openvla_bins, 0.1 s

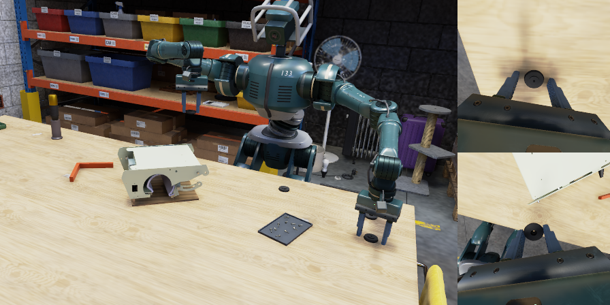R -137 -157 1372, -6 94 35, -99 -2 -12, 38. L 405 235 1070, -6 93 35, -82 -25 51, 58. Base. Camera 579, 6 -94 -35

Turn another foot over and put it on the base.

128 128 128 128 128 128 1 128 128 128 128 128 128 41 128 128 128
